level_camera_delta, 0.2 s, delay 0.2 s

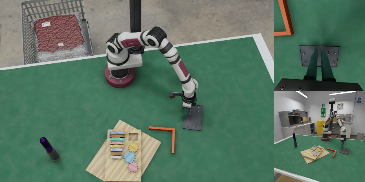R 242 1458 718, 5 100 -5, 23 3 97, 9. Camera 1504, -1 87 50, 100 1 0

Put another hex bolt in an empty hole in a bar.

R515520509501503492510
